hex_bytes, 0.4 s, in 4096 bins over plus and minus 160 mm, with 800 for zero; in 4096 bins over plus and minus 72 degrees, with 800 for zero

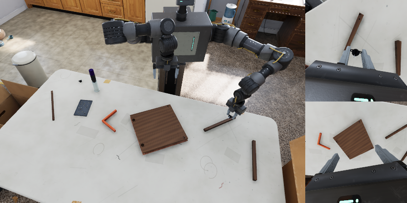R 80 758 833, 0 100 0, 100 0 5, 110. L 527 1046 774, 0 100 0, 61 0 -79, 34. Base. Camera 1166, 1 76 65, 100 -1 0

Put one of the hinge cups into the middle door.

85770B7FF8057FF8560006828007FB800808856C3E800800775
